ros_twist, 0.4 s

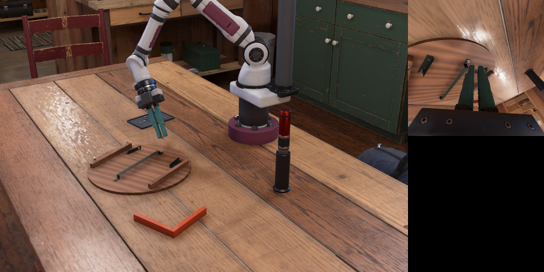R 321 -44 825, -3 57 -82, -77 51 38, 6. Camera 964 1347 1509, -45 -79 -41, -86 50 -2

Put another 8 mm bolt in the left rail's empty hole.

twist: {linear: {x: 0.062, y: -0.074, z: -0.020}, angular: {x: -0.56, y: -0.46, z: 1.24}}
gripper: {position: 0.000}
